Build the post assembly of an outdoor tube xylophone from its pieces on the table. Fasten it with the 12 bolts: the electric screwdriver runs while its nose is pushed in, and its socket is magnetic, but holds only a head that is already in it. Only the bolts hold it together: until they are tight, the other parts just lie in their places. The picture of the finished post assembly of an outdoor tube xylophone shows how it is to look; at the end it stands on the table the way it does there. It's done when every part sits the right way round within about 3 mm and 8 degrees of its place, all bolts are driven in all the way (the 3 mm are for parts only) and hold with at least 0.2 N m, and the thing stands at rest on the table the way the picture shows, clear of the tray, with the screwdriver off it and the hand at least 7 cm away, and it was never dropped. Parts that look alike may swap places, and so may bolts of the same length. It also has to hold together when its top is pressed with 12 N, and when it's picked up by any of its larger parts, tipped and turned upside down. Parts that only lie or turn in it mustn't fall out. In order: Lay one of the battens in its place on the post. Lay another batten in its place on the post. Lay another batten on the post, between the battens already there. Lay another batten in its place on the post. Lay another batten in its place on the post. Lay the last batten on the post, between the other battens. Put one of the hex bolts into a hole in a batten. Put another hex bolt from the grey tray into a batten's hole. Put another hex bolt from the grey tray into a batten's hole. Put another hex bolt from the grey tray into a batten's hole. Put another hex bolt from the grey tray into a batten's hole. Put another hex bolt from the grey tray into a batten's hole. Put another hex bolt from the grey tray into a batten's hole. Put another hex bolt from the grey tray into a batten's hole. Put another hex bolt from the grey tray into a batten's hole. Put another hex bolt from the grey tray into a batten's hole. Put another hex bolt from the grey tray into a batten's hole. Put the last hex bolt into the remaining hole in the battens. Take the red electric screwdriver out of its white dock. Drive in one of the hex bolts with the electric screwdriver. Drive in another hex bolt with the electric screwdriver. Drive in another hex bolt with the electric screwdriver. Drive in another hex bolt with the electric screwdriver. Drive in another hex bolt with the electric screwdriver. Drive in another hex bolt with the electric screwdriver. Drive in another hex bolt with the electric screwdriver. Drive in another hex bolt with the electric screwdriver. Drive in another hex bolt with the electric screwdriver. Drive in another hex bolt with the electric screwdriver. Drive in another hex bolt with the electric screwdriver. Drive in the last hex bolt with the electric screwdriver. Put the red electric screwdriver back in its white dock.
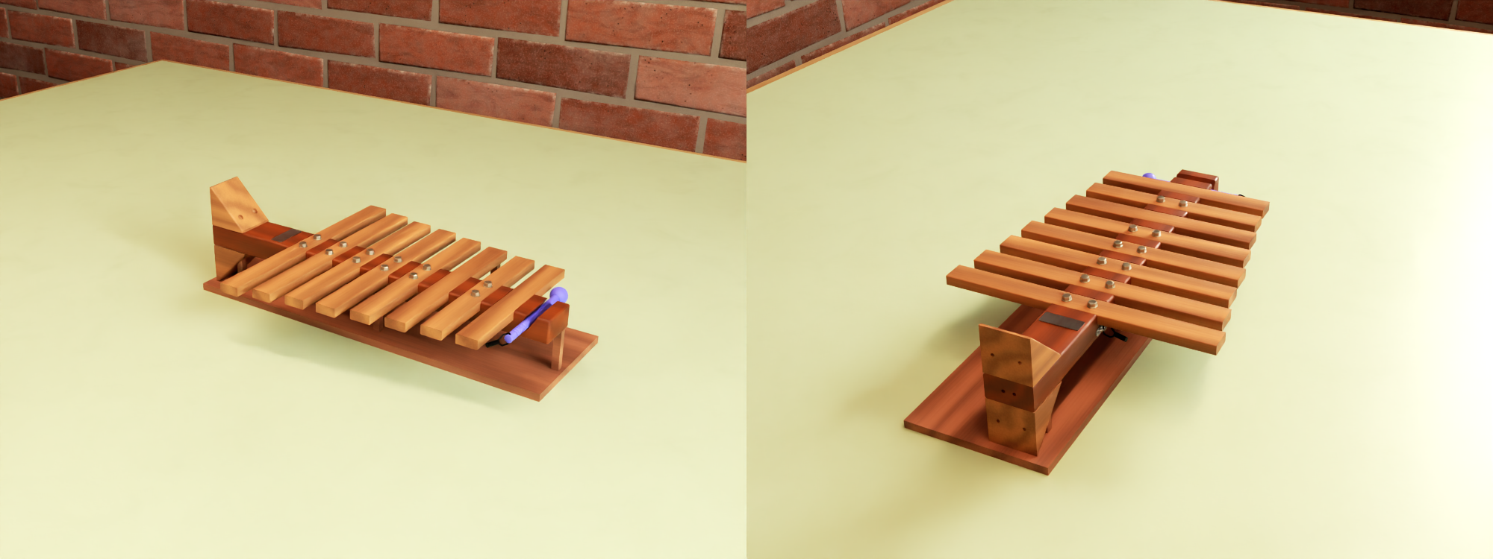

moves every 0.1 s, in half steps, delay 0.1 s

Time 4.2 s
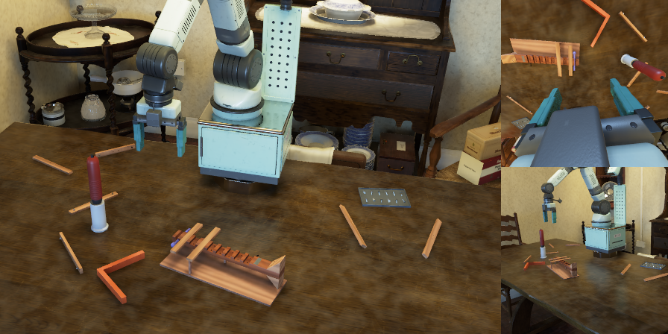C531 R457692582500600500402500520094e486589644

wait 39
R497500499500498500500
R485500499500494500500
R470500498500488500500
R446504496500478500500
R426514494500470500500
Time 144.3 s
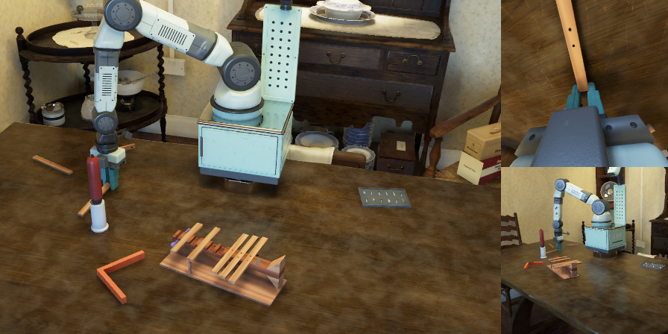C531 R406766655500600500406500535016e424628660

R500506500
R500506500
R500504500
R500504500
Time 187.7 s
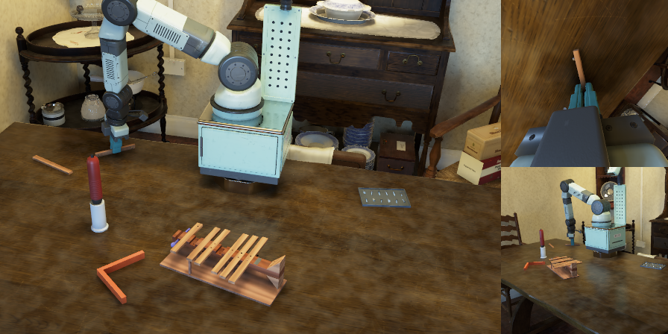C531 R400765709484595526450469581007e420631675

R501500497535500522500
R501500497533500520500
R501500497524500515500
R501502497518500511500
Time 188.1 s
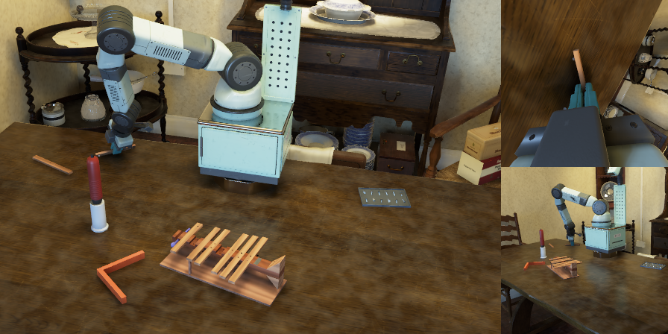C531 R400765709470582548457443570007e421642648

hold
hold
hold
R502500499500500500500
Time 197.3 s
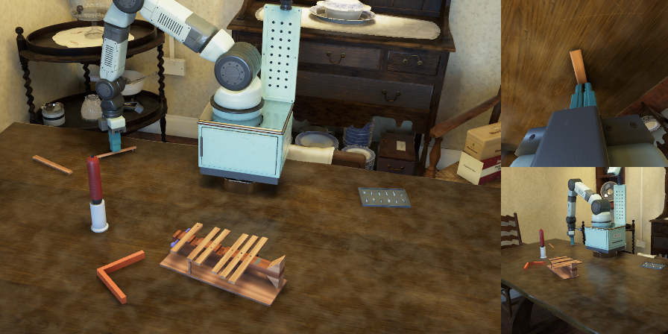C531 R400764708500600501447499585005e424628699

R503506497
R503506497
R501504497
hold
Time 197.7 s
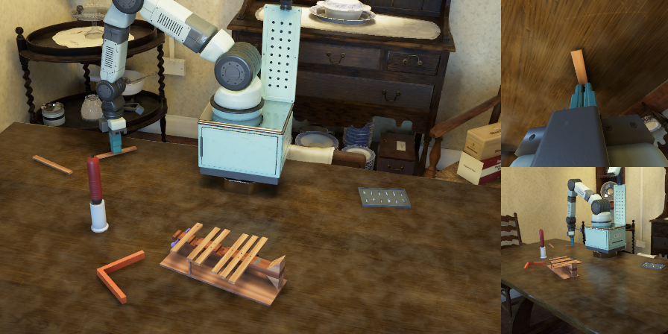C531 R401765707500600500447500584005e424628699

R500500500500500500506
R500498500
R500494500500500500530
R502490499
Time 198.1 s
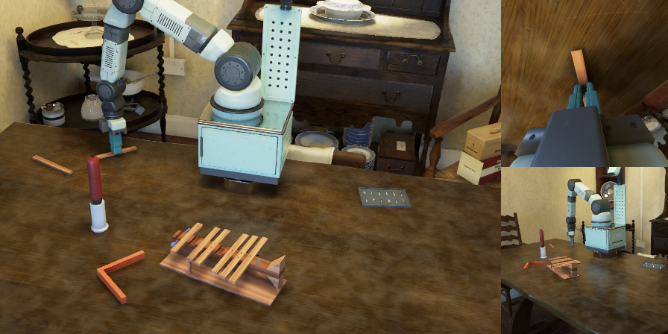C531 R401765707500600501447500585011e424628699

R502488499
R500492500
hold
hold
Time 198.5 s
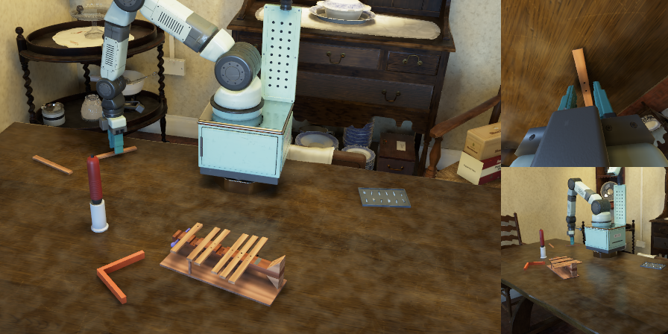C531 R401763707500600501447500585034e425627698

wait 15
R500502500500500500489
R501506502
R501510502
R498514501
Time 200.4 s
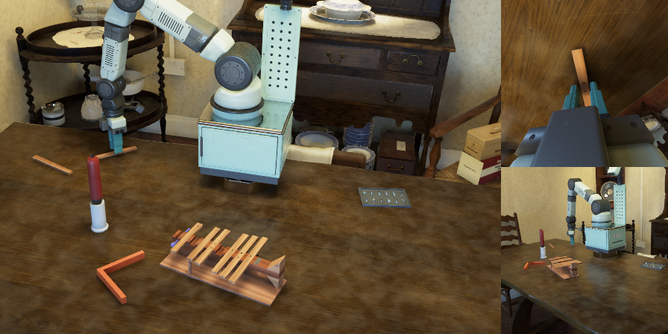C531 R401764707500600501447500585023e425627698

R498512501
R500510500
hold
R500502500
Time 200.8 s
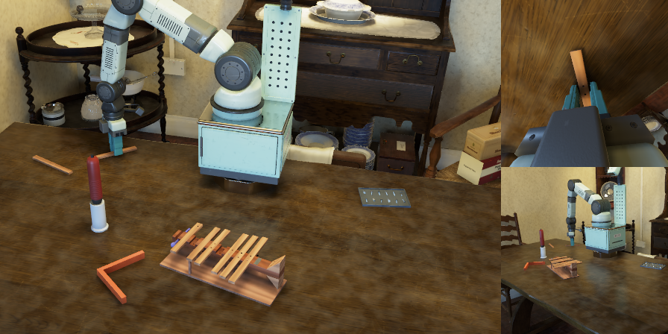C531 R401766707500600501447500585023e424629699

hold
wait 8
R500500500500500500476
hold
hold
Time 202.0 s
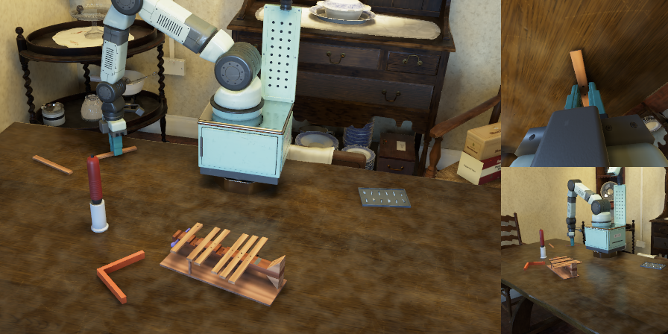C531 R401766707500600501447500585016e424629699

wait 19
R500498500
R500490500
R502480495
R509464484500498500500
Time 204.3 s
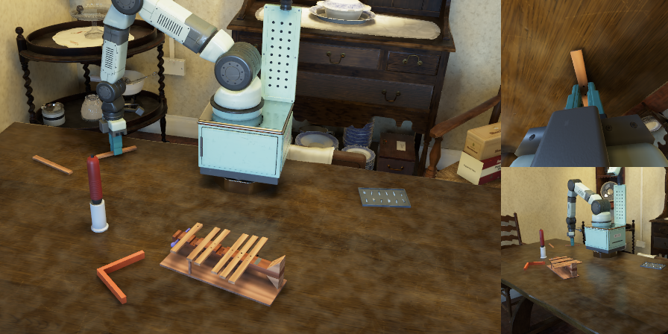C531 R401765707500600501447500585016e424629699

R521454469500496500500
R531448449500492500500
R540452431497490499500
R546458420497488499500
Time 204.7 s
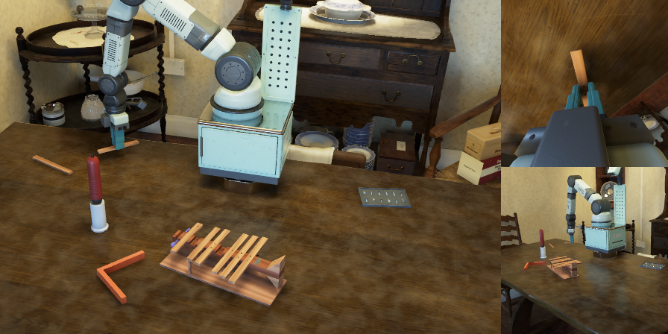C531 R405757701500600501444499583016e428620694

R549466415499486498500
R550472411499486498500
R550474413497488497500
R553476410497490499500
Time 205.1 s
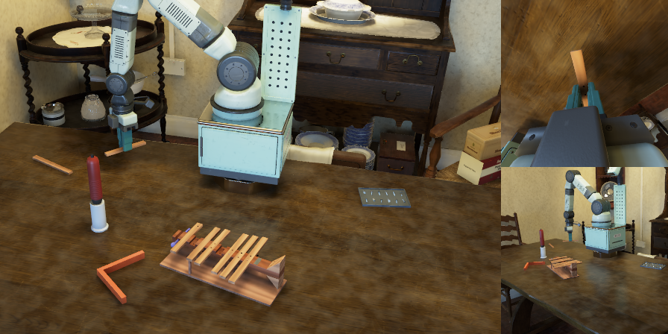C531 R415749683500600500437500577016e434611682

R553478410499490498500
R553482408499490498500
R552484406497490499500
R555486407497490499500
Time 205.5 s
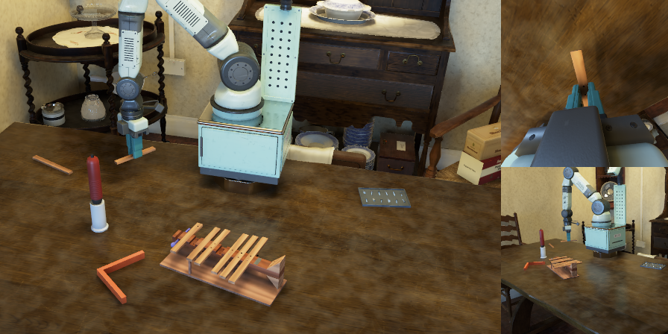C531 R426744664501600499431502572016e440605667

R555486407499490498500
R554488405499490498500
R557490402497490499500
R558492406497490499500
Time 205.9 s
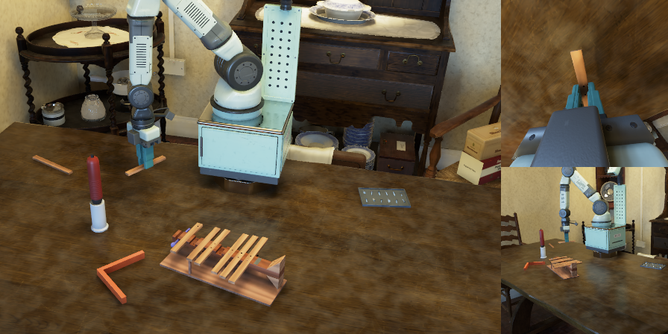C531 R437741645502600499426503567016e449602652

R558494410499488498500
R554496411499488498500
R554498405497490499500
R553500403497490499500
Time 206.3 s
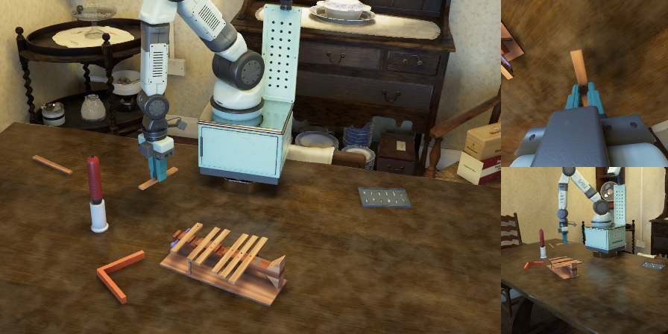C531 R449740625503600498421504561016e460601638

R553500410499490498500
R555502409499488498500e561512445
R553504410497488499500
R553508410497488499500
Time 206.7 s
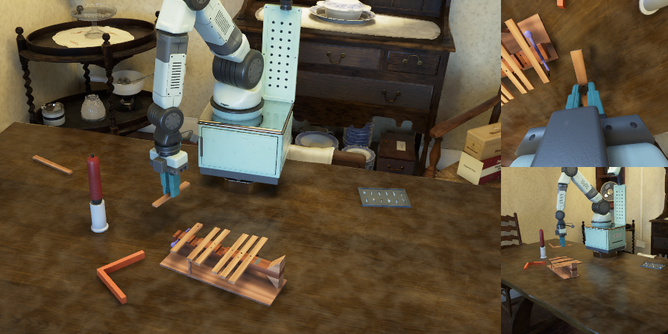C531 R461740605504600498416505554016e472603626

R552512412499488498500
R554518411499488498500
R550522417497490499500
R540526433497494499500
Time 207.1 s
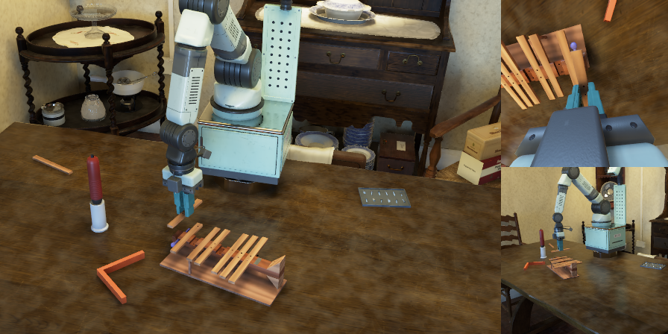C531 R472743587506600498412506547016e483608615

R528528452499496498500
R515522476
R507514489
R501506496498500501500
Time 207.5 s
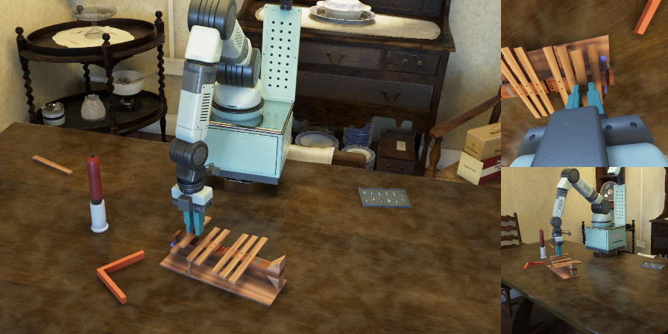C531 R479748576507600498410507544016e487615608

hold
hold
hold
hold
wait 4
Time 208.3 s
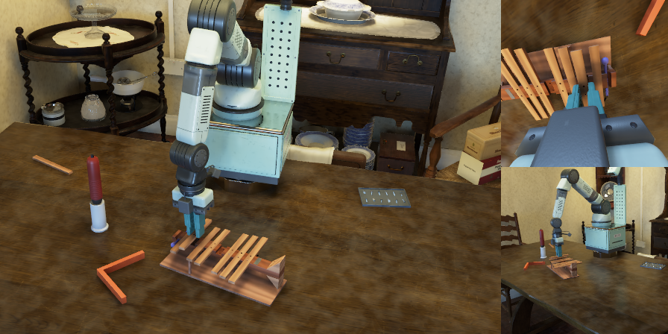C531 R479749576506600497410507544016e487615608

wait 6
R500504500
R500510500
R500514500
R501514497
R501508497
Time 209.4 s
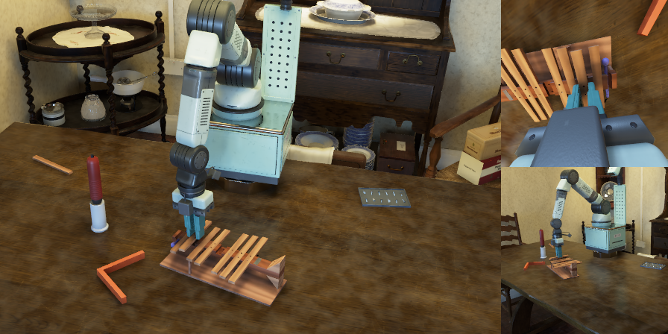C531 R479751576506600497410507544016e486617607

hold
hold
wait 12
R500502500
R500506500
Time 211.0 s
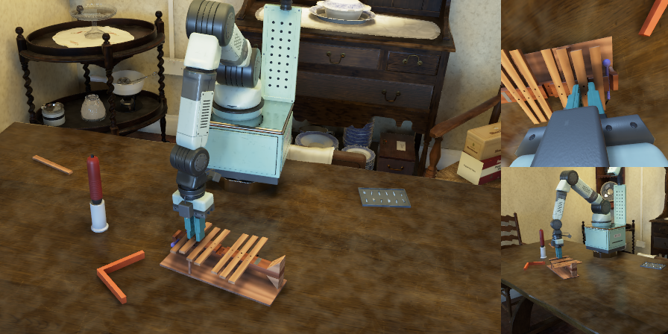C531 R479752575506600497410507544016e486618606

R500506500
R500504500
R498504501
hold
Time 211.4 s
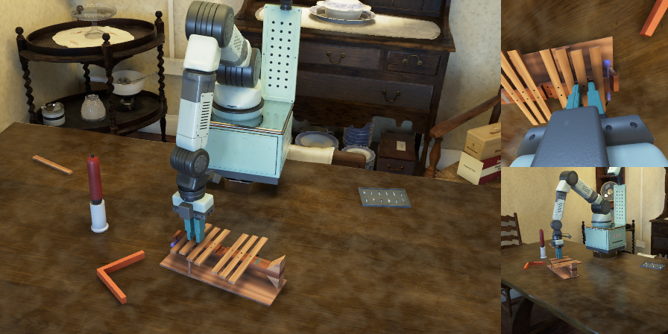C531 R479753575506600497410507544016e486618606

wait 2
R498502501
hold
R496502501
R496502501501500502500
R498504501502500506500
